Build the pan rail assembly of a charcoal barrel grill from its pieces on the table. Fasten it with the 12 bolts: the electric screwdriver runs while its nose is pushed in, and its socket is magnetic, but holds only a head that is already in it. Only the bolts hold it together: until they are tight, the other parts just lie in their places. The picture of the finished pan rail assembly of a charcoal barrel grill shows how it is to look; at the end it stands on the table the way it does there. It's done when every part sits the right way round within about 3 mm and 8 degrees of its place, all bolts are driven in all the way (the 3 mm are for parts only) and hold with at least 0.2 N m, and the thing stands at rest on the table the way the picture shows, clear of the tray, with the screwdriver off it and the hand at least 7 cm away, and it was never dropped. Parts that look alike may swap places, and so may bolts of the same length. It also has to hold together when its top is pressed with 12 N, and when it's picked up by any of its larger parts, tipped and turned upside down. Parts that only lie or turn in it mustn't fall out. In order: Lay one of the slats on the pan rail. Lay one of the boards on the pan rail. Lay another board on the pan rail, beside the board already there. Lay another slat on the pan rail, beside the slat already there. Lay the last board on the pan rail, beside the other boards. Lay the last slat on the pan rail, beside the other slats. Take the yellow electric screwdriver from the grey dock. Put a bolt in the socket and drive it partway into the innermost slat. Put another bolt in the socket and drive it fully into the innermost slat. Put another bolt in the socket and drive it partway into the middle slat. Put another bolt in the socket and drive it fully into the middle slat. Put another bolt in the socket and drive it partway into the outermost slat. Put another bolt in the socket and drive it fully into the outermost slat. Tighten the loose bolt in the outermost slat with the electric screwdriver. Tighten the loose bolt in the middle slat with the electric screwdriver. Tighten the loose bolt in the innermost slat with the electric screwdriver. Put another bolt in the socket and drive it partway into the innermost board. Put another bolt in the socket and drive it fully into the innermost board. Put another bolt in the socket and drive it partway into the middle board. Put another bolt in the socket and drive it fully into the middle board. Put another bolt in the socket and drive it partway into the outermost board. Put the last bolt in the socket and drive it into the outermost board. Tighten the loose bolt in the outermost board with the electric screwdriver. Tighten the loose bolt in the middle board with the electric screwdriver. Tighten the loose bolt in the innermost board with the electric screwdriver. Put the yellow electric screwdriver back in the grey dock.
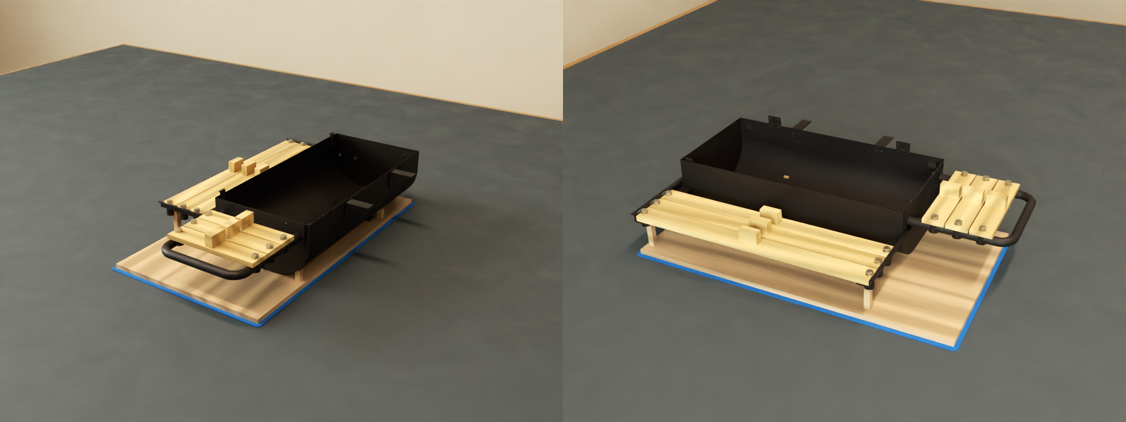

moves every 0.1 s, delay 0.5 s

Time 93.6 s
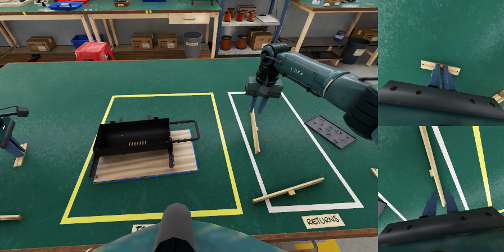C545 R563614383498600501401498516021e586554312 L363626340501600499540498408007e379548270

L522465502499501500500
L538479503499502500500
L549491505499503500500
L553496506500503500500
L554499507500503500500
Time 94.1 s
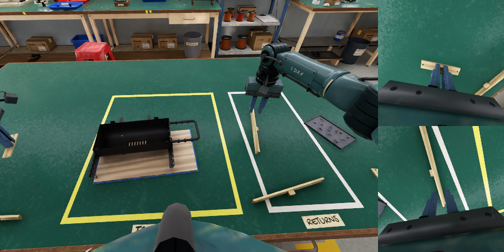C545 R563614383498600501401498516021e586554312 L363611340501600499540499408007e377542267

L554500508500503500500
L555501508500503499500
L555501507500503499500e512497519
Re499500500 L554501506500503499500
L554501507500503500500
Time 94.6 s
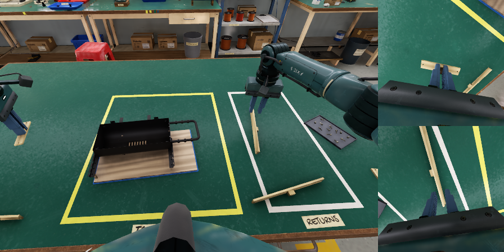C545 R563614383498600501401498516021e586554312 L383601342500600498537498407007e377539267

L553503507500503500500
L553501507500503500500e521497524
Re500500501 L553501505500503499500
L554501504500503499500e525498523
L555501504500503500500
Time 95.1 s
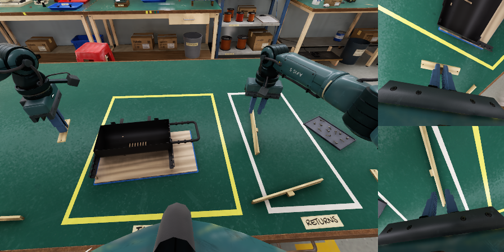C545 R563615383498600502401498516021e586555312 L411602346500600498532498405007e383539277

L555497505500503500500
L555497506500503500500
L554500507500503500500
L554501507501503500500
L553501506501503499500
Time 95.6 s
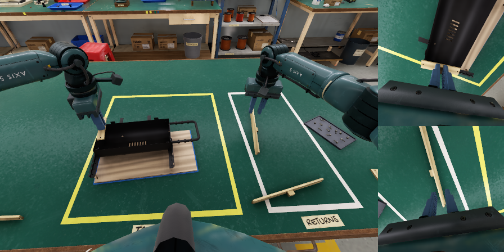C545 R564614383499600501401498516021e587554312 L439601349501600498527498404007e394538289

L552501506
L552500506500503500500
L545502505
L533508504500502500500
L518514503
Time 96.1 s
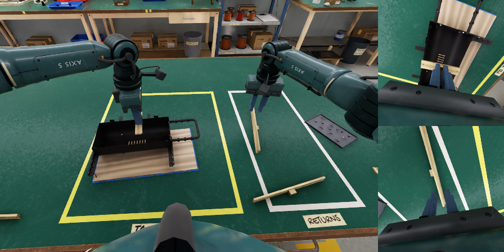C545 R563613383498600501401498516021e587553312 L467600353500600497522498402007e412536301

L507516501
L501512500
L500507499
hold
L500500500
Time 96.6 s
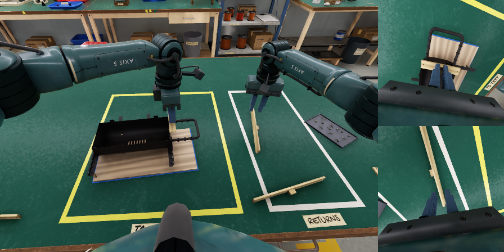C545 R563613383498600501401498516021e587553312 L491601356500600497518497402007e433539308

hold
hold
hold
hold
hold
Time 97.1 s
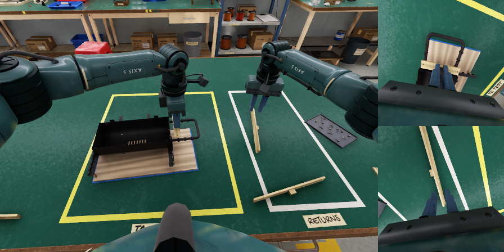C545 R563612383498600501401498516021e587553312 L493606356500600497517498402007e435541309

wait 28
L501502500
L502503500
L502505500
L502505500501499500500
L502505500
L501503500
L500502500
L499502500
L499502500
L500502500
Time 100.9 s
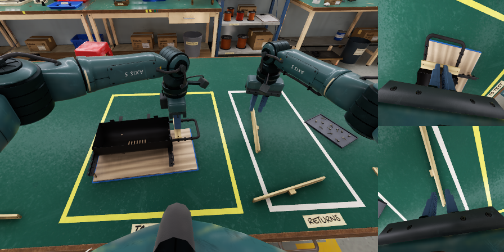C545 R563612383498600501401498516021e587553312 L494608356500600498518498402007e436542309

L500502500
hold
L499501500
L499502500
L499503500
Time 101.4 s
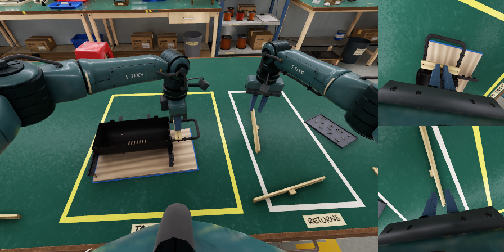C545 R563612383498600501401498516021e587553312 L494609356500600498518498402007e436543309

L500500500
hold
hold
hold
hold
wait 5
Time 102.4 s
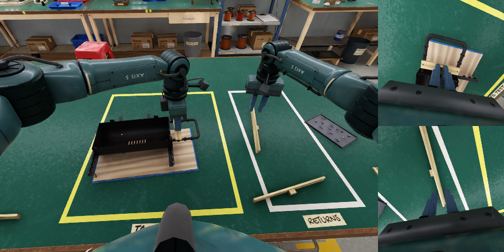C545 R563612383498600501401498516021e587553312 L494610356500600498518498402007e436543309

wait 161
L499500500500500500514
L499500500500500500510
hold
hold
L500498500
L500491500
L497484499
L489481494
L479482488
L469487480
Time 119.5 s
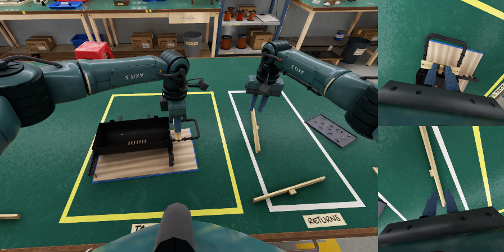C545 R563612383498600501401498516021e587553312 L493610356500600498518498402021e435543309

L463491475
L459494472499500500500
L457494472
L456494473
L457494473
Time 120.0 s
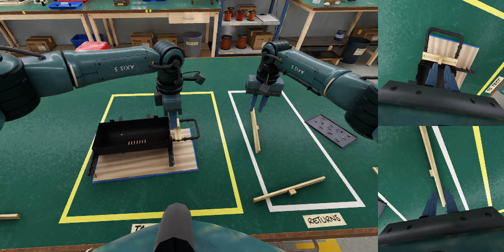C545 R563613383498600501401498516021e587553312 L489603354500600499518499402017e429539308

L457494475
R500502500 L457494476
R502507499 L458494475
R503513498 L458493473
R503517497 L458493473e468496460
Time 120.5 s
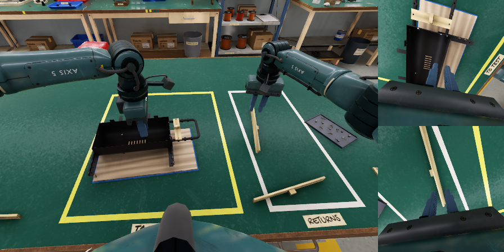C545 R563612383498600501401498516021e587553312 L468599340500600498518498402017e405536298

R502518498 L459493474
R501516499500499500500 L461494475
R500513500 L466495477
R500512500 L475497483
R500510500 L485498490
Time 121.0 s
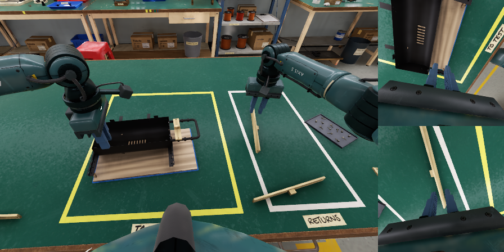C545 R564615382498600502401498516021e587555312 L447595326500600498518498402017e386535280

R500506500 L493499495
hold
hold
R500500500500500500479
hold
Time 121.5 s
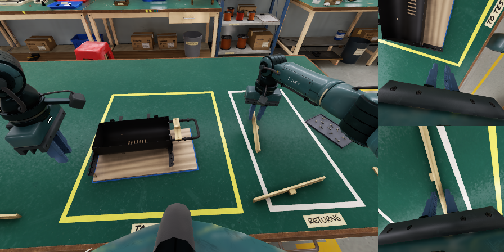C545 R565623382498600501401498515021e586558311 L428592314500600498518498402017e374535260

hold
hold
hold
hold
hold
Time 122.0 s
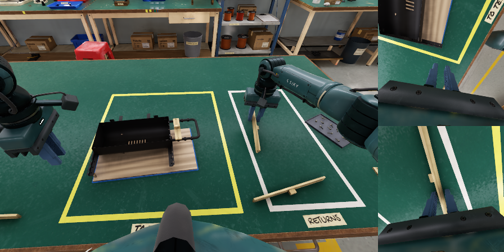C545 R565624382498600501401498515019e586559311 L427592312500600498518498402017e374535258

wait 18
L500500500500500500517
R500493500 L502498501500500499500
R500485499 L506496502500500497500
R500474499500501500500 L511494504500501496500
R498466499 L515492506501501494500
R494462495499507502500 L519489507501501492500
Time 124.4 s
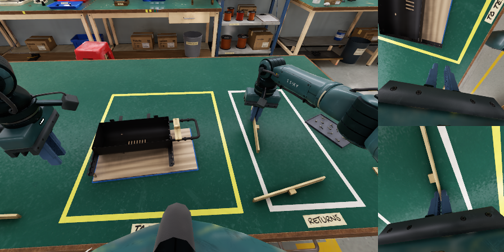C545 R565624382498600501401498515004e586559311 L427592312500600498518498402017e374535258

R487463489498516504500 L522487507501501491500
R480470482496526506500 L525485508501501490500
R474479476495532508500 L527484509501501489500
R470485473495536510500 L527484510500501489500e505494510
R468487472494537510500 L527484509500501489500
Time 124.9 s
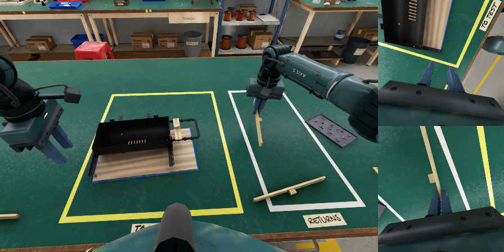C545 R564613381498600502401498517004e589554311 L432589314507600499517497401034e374535260

R468486473492538510500 L527483509501501489500
R468484474491537509500 L527483509502501489500
R469484473490537509500 L527483509501501489500
R469484472488537509500 L527483509501501489500
R470484473487537509500 L527483509501501489500
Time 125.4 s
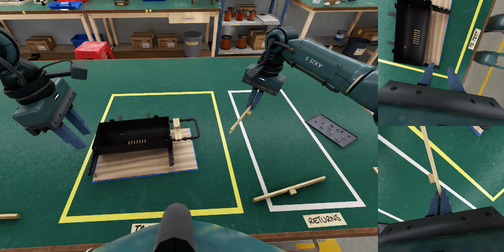C545 R552599370485599499424490564004e596552308 L445581319525597499514496401034e376533265

R469485475486536509500 L527483510501501489500
R469486475485535509500 L527483509502501489500
R468486474483534509500 L528483508502501489500
R468486473482534509500 L528483507501501489500
R468486474481534509500 L527483508501501489500e508498511
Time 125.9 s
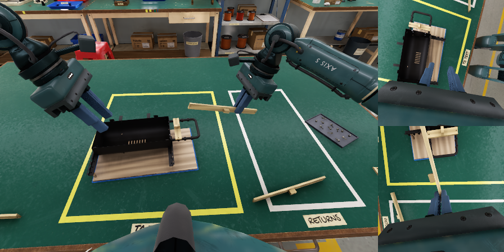C545 R536591357469595496481498598004e602554304 L459571324543590501512496401034e379532270

R469485474480533509500 L526483509502501489500
R469484474478532508500 L525486508502501490500
R469484474477531508500 L523492506501501492500
R468482473476530508500 L520498505500500495500
R470483474477528508500 L516504503500500497500
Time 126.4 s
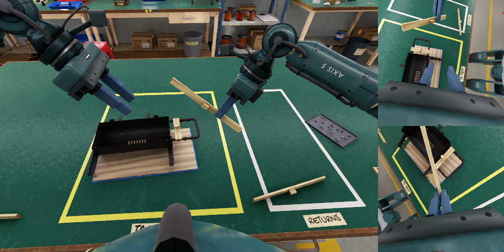C545 R520583343452588494540527588004e605556302 L473562328560580502509496401034e383533277

R473485476479525508500 L513509501
R480490483484519506500 L509509501
R487493489489513504500 L506506500
R494497494494507502500 L503503500
hold
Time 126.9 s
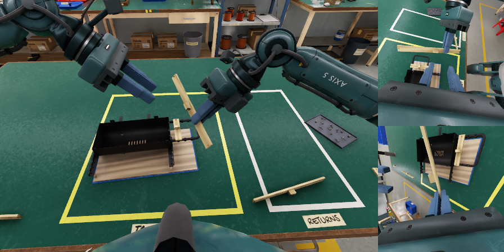C545 R504576330437577492570561537004e604558302 L485559332570571503507496400034e388534282

R500500500
hold
L500500500
hold
hold
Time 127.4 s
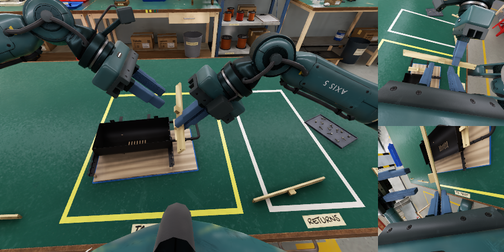C545 R497572323430571493571571504004e603559303 L488562332571570503507497400034e390535285

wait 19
L502502500
L507507500500500501500
L511512499500500502500
L514514498501500502500
L514514498
L512512499500500501500
L509509501
L507508501
L505506500
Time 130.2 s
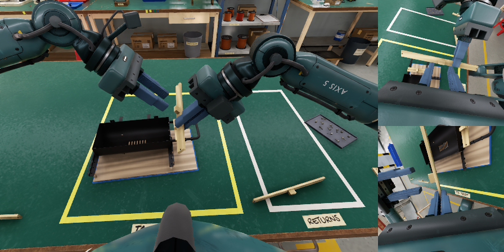C545 R497572323430571493571570504004e603559303 L491564332570571503507497400034e391536286

L503503500
hold
L501501500500500500466
hold
hold
